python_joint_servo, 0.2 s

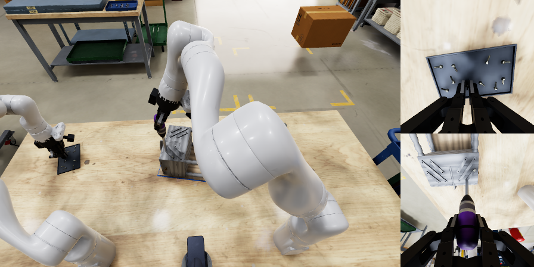R joints 94 37 84 88 -58 80 -112, 392 99 316, 9 36 -93, -97 25 0, 33. L joints -61 58 -50 93 52 55 73, 484 601 29, 0 0 -100, -99 -16 0, 6. Camera -84 -5 821, 63 -4 -77, -7 -100 0
right.servo_j([1.634, 0.653, 1.472, 1.539, -1.007, 1.390, -1.951])
right.gripper.move(0.033)
left.servo_j([-1.063, 1.012, -0.876, 1.624, 0.914, 0.963, 1.269])
left.gripper.move(0.006)

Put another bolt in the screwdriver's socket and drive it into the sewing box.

right.servo_j([1.640, 0.658, 1.473, 1.552, -1.008, 1.376, -1.945])
right.gripper.move(0.022)
left.servo_j([-1.064, 1.017, -0.886, 1.623, 0.922, 0.970, 1.313])
left.gripper.move(0.012)
